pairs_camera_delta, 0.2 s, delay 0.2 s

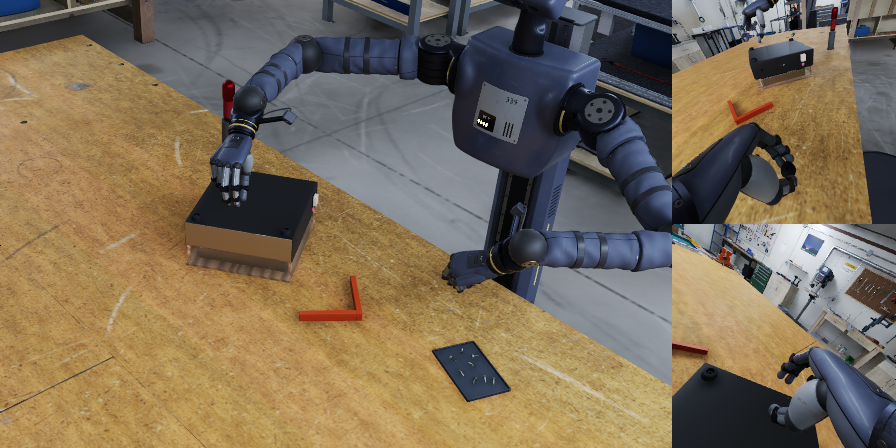R -212 -56 1844, -1 96 28, -31 26 -92, 38, tips 15 21 124, 24 73 125, 6 74 125, -10 40 66, -21 39 59. L 275 121 1827, 3 51 86, 99 12 -10, 16, tips 15 -28 124, 24 -59 126, 6 -60 125, -11 -44 56, -22 -42 51. Base. Camera 1152, 6 -83 -55

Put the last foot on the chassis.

R: position x=+78 y=-8 z=-6 rotation rx=-15.1 ry=-5.6 rz=-6.0 grip=+2 thumb thumb_x=+0 thumb_y=-1 thumb_z=+0 index index_x=+0 index_y=+1 index_z=+0 middle middle_x=+0 middle_y=+1 middle_z=+0 ring ring_x=+0 ring_y=+0 ring_z=+0 little little_x=+0 little_y=+0 little_z=+0 | L: position x=-45 y=-22 z=-4 rotation rx=+16.2 ry=-0.9 rz=-5.8 grip=-15 thumb thumb_x=+1 thumb_y=-10 thumb_z=-2 index index_x=-1 index_y=+5 index_z=-2 middle middle_x=+0 middle_y=+6 middle_z=-3 ring ring_x=+0 ring_y=+0 ring_z=+0 little little_x=+0 little_y=+1 little_z=+0 | base forward=+0 left=+0 turn_left=+0.0
